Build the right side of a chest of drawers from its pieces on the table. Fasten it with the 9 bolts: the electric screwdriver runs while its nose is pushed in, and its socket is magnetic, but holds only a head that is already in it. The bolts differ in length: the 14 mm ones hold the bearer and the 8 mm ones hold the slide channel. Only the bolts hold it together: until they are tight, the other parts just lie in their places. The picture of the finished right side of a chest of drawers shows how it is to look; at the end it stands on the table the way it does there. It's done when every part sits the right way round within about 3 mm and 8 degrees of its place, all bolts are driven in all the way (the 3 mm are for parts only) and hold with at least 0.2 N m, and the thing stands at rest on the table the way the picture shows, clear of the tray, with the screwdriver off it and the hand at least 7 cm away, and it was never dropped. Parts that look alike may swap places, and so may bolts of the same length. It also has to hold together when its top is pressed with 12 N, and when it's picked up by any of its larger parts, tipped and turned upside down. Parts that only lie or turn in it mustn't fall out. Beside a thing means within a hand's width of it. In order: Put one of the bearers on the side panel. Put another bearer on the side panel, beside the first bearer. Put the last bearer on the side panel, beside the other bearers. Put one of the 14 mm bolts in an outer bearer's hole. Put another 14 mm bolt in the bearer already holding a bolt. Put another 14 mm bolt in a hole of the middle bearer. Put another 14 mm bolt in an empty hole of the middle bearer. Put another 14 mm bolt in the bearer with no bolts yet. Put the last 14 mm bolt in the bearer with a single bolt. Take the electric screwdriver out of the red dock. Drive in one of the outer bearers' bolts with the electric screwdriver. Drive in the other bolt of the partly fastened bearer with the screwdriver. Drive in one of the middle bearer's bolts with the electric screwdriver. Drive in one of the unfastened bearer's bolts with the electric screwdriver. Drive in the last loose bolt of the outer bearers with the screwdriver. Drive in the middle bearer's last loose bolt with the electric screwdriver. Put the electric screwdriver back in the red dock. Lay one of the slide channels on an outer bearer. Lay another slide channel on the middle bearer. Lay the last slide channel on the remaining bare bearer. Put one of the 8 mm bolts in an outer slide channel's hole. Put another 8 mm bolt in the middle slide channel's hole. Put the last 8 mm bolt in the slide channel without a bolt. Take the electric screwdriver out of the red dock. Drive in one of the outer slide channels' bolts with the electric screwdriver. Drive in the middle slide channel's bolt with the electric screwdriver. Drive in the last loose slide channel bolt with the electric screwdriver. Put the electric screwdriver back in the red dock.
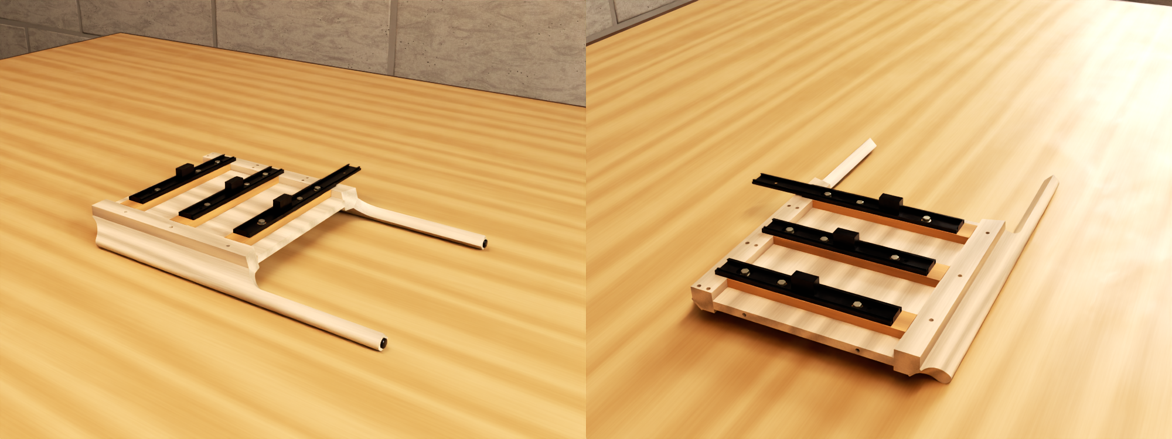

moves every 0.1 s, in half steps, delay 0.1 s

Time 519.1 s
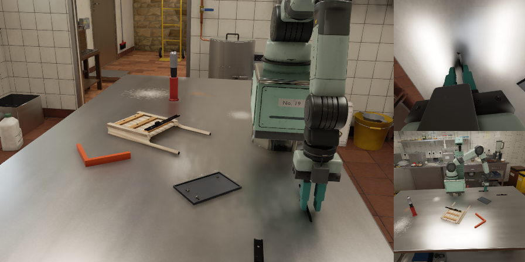C521 R571614428501600501400501508020e572480460

R513498499
R511500500
R509498499500500500530
R508492501
R504484506
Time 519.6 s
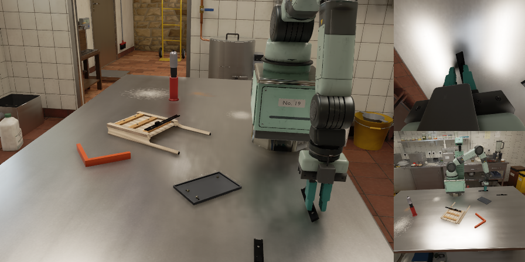C521 R574613428501600501400500508020e574480460

R498482527
R494482543
R494486543
R495490535
R497496518
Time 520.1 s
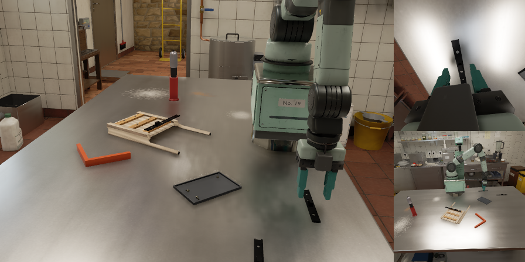C521 R574609435501600501400501508050e574474463

R500498506
hold
R500500500499500502500
hold
hold
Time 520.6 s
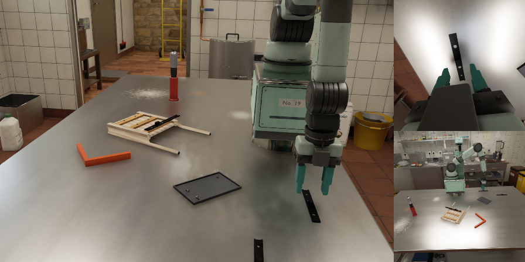C521 R573608437500600501400500508050e574473464

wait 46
R500500500500500500474
R500504496
R500510489
R499518487501500498500
R499524487
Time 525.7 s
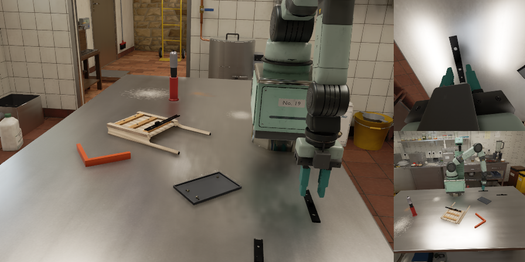C521 R573610436500600500400500508025e574474463

R497524490
R500520496
R501510498
hold
hold
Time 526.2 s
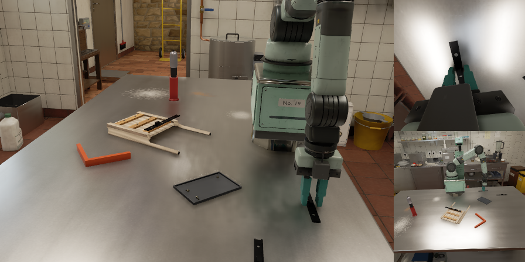C521 R573614434501600501400501508024e573479461

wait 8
R500500500500500500476
hold
hold
hold
hold
hold
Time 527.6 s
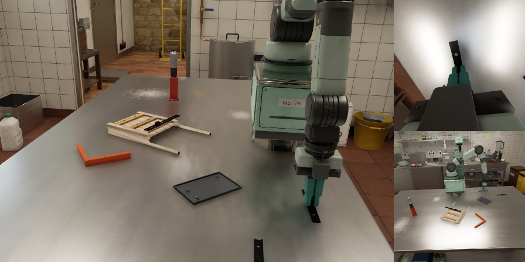C521 R573614434501600501400501508007e574479461

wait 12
R497490501
R496478500
R477462499
R452448501500504500500
R430446503500506500500
R413448502500506500500
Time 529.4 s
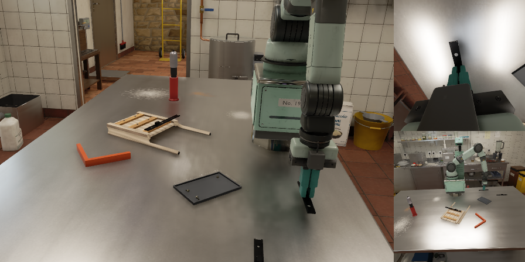C521 R568607434501600500400501509007e570473464

R406454508500506500500
R404458514500508500500
R401460523500508500500e447472535
R401464528500508500500
R406466532500508500500
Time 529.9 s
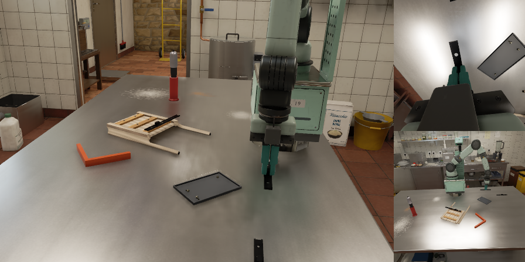C521 R544595437501600500401501516007e554464473

R402468535501508503500
R405470538502506501500
R406472542500506500500
R407478549500508500500
R409482557500508500500
